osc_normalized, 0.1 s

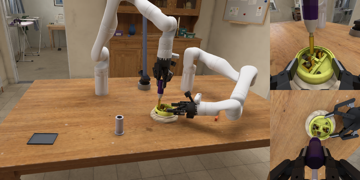R 416 -17 205, 0 -1 -100, 87 50 -1, 32. L 455 46 69, -62 -75 -24, -77 64 0, 76. Camera 1357 -371 578, -90 20 -39, 20 98 4

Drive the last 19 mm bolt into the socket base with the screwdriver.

[0.001, 0.001, -0.010, 0.000, 0.000, 0.000, 0.48, 0.000, 0.000, 0.000, 0.000, 0.000, 0.000, -0.78]
